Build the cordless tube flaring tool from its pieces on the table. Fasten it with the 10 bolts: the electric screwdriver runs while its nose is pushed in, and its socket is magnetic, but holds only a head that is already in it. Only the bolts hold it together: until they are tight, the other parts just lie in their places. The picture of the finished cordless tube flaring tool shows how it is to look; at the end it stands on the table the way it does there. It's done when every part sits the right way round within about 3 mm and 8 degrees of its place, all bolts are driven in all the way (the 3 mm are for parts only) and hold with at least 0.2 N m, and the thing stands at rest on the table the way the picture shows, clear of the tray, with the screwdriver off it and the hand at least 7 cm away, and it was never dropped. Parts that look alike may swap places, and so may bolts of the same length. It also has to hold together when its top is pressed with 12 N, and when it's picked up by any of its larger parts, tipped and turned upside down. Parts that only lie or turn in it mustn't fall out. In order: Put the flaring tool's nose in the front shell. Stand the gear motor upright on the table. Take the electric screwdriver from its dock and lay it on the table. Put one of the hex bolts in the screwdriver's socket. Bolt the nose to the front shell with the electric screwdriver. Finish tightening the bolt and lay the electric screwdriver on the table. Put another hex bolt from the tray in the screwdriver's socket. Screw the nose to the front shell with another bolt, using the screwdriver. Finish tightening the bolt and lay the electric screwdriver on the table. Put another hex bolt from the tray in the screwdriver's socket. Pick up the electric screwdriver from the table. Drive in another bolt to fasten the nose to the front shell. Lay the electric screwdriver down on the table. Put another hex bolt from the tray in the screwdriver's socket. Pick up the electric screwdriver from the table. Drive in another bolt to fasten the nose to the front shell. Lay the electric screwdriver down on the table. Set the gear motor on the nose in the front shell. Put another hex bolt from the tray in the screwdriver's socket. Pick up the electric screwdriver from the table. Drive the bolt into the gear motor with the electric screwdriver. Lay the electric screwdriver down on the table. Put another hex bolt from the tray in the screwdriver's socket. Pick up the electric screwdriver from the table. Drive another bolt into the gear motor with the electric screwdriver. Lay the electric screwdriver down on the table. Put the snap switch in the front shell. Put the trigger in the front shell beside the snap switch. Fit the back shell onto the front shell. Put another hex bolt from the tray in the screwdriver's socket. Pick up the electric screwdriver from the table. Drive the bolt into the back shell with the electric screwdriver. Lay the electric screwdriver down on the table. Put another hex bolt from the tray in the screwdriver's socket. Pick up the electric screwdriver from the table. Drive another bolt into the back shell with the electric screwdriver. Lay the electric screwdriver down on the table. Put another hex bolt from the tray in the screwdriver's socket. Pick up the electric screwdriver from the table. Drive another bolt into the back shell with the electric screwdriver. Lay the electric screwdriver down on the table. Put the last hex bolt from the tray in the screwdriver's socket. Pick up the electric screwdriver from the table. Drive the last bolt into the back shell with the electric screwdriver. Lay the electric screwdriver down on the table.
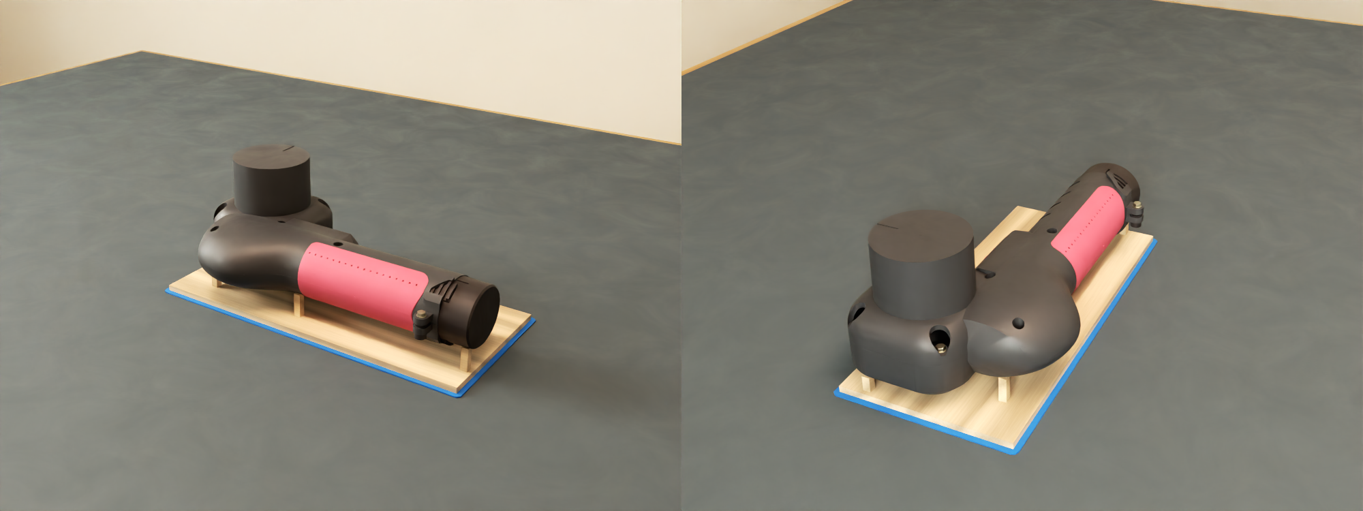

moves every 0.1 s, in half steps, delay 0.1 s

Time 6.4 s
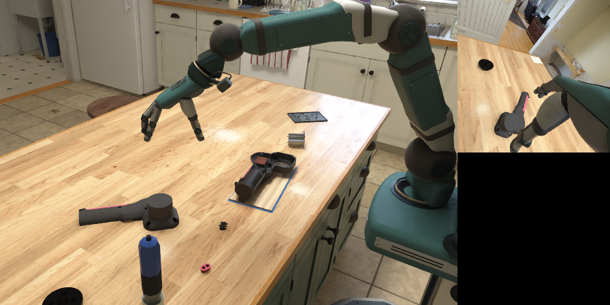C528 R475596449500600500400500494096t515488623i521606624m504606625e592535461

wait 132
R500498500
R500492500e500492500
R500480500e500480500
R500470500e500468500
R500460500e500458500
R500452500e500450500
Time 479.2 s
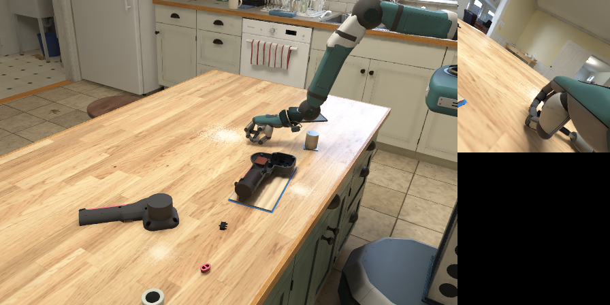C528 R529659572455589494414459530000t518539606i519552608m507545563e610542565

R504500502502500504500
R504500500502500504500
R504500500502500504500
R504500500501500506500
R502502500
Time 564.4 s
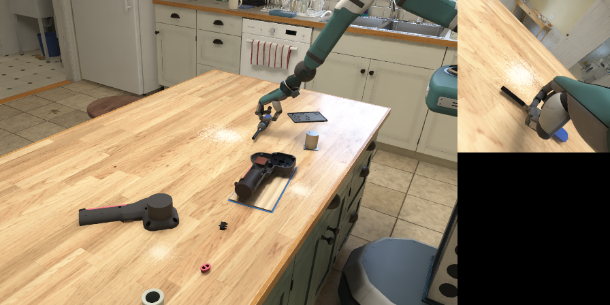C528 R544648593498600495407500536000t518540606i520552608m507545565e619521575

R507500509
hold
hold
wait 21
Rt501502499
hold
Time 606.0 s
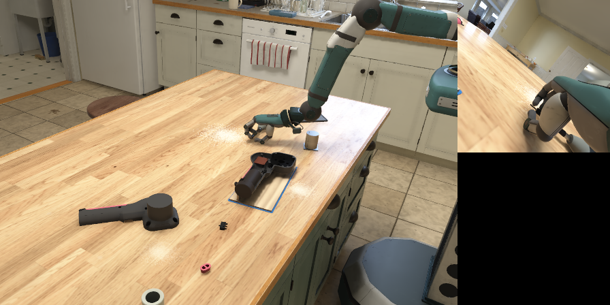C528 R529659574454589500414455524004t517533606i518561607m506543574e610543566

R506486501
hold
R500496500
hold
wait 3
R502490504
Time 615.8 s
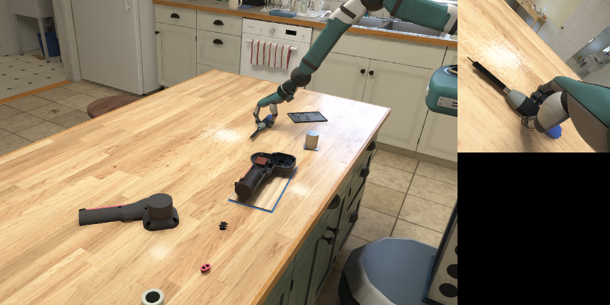C528 R544657609498600497409500542026t515527624i524568626m506568625e617531584

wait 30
Ri497483495
hold
hold
R502490498
R507470491500500500500
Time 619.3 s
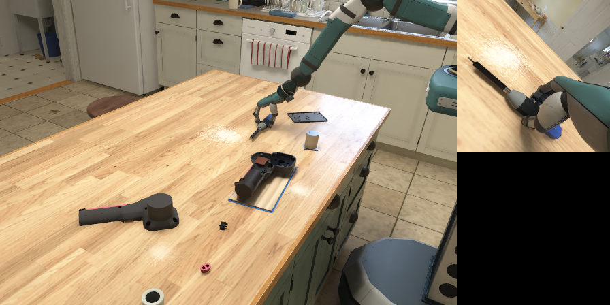C528 R544657609499600497409500542026t515527624i523568626m506568626e618531584

R501444486504492500500
R487424483512478497500
R470424479521466494500
R456434472525458492500
R451446463529454495500
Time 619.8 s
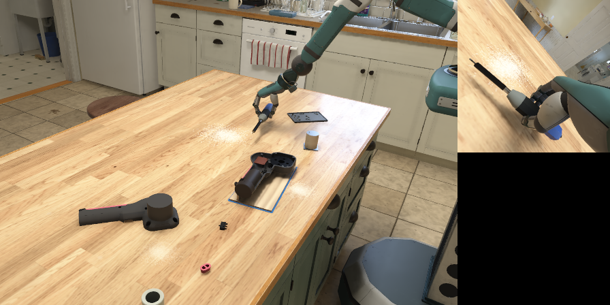C528 R541643606501600507403499526026t516526624i523568626m506567625e620520579

R452448456530452497500
R457450444530452501500t502530489
R462450434530452503500
R470452427530454505500
R477450424531454509500m500485494
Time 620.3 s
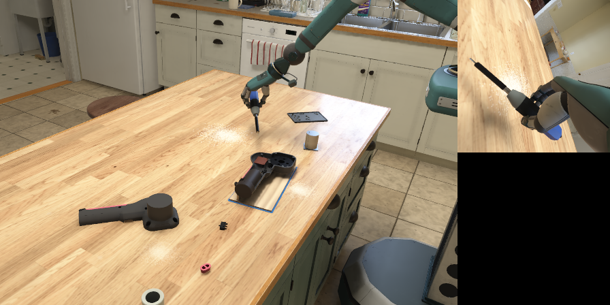C528 R530631595495595530401499487026t516526624i523568626m506567625e620516571

R483452420531454511500
R489452419531456515500
R495452417531458517500
R505452416532460521500
R518452415532462525500
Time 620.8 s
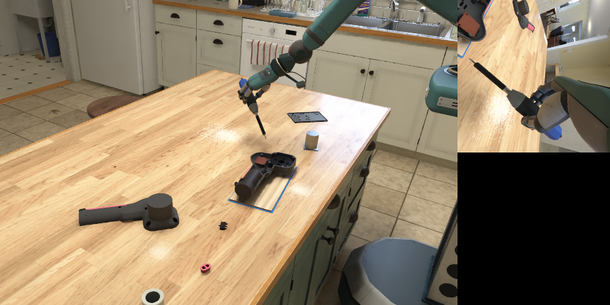C528 R525617574466579551416499446026t516526624i523568626m506567625e624506559

R530454416532464527500
R537458419532466529500
R541464421531468533500t501530488
R549472424531470537500
R559476429531474539500
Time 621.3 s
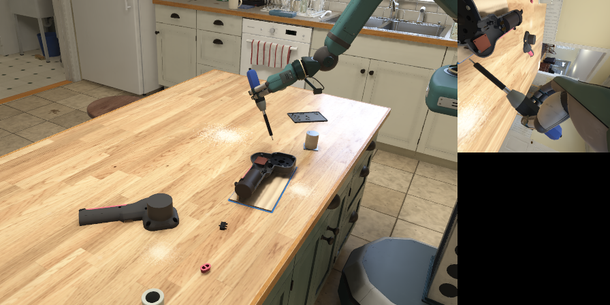C528 R532605553432549554437499422026t516526624i523568626m506567625e629500549

R566482436528476543500t501530489
R571488444528480545500
R564502454525484540500
R550520462515488529500
R533532471509492517500
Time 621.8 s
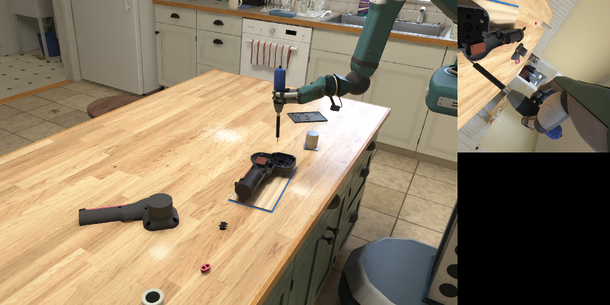C528 R548601538412509547453500412026t516526624i523568626m506567625e624507541

R518534482
R507524489502498502500
hold
R500502498
R500498500500500500500
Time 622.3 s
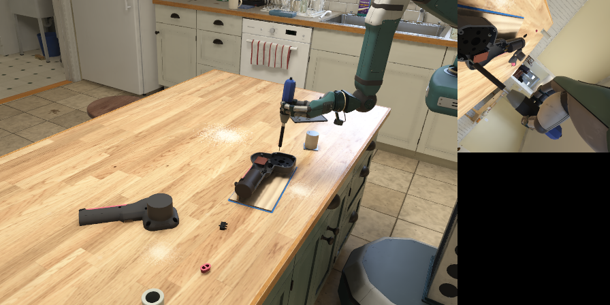C528 R551607534410503544456500410026t516526624i523568626m506567625e620513539

hold
hold
hold
hold
hold
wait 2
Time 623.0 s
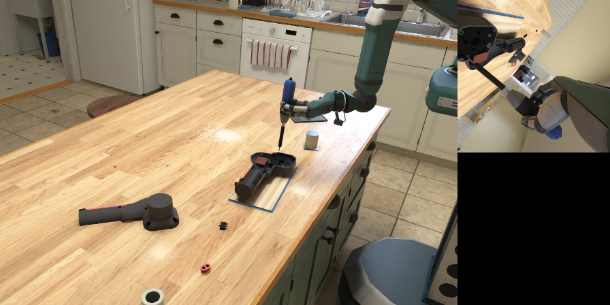C528 R551607534410503544456500410026t516526624i523568626m506567625e620513539

hold
hold
Rt500530489
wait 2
R500504500
R500516496500500496500
R501526494501498492500
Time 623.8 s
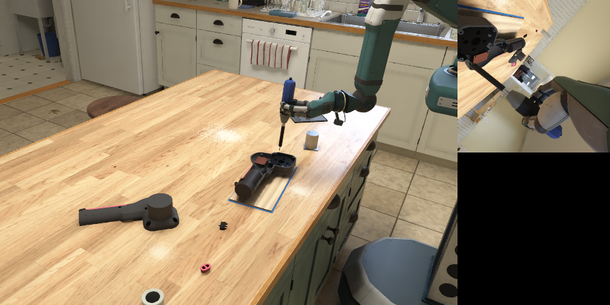C528 R551607534410503544456500410026t515526624i523567626m506567625e620514539

R502518496
hold
Rt502530489
hold
hold
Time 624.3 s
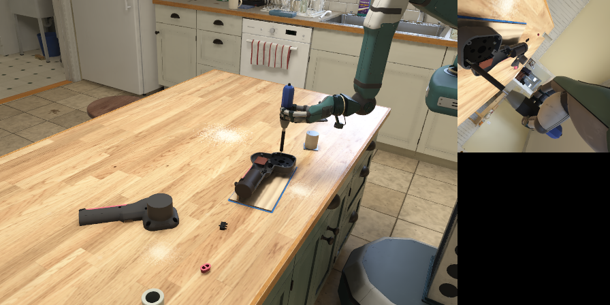C528 R551611533410506543457502410026t515526624i523567626m506567625e619515538

hold
hold
R500498500500500500500
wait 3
Ri499483494
hold
hold
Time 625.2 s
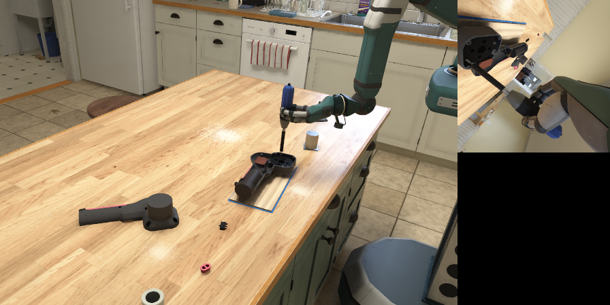C528 R551611533410506543457502410026t515526624i524567625m506567625e619515538

hold
Ri497484495
hold
hold
hold
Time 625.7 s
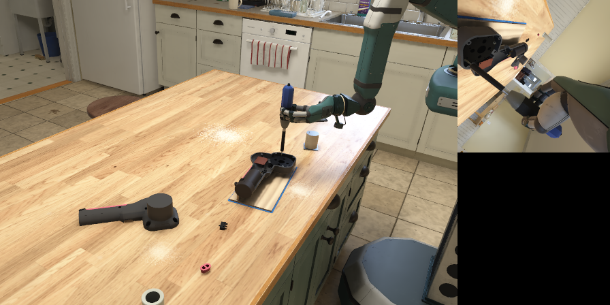C528 R551611533410506543457502410026t515526624i524567625m507567625e619515538

hold
Rt503530489
hold
hold
hold
hold
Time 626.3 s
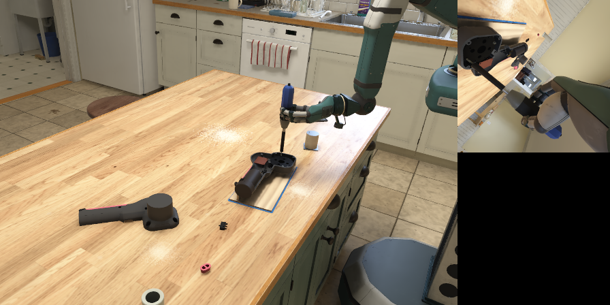C528 R551611533410506543457502410026t515526624i524567625m506567625e619515538

hold
hold
hold
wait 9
R496498500
R496500498
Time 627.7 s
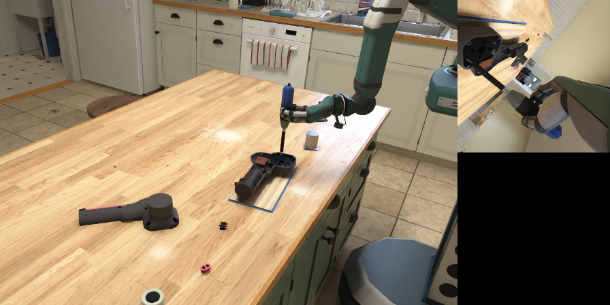C528 R551611533410506543457502410026t515526624i524567625m506567625e619515538

R496504498
R498506500
R500506502
R500504502
hold
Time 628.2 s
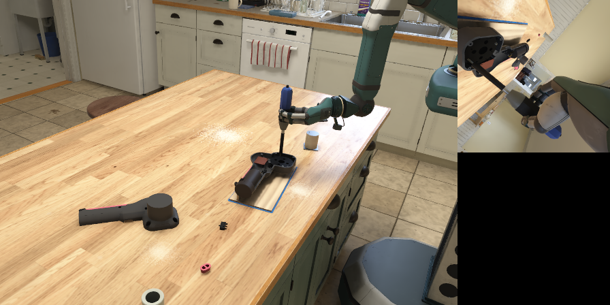C528 R550613533410506544457502410026t515526624i524567625m506567625e619517538

hold
hold
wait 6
R500504500
R500512500
R502516500
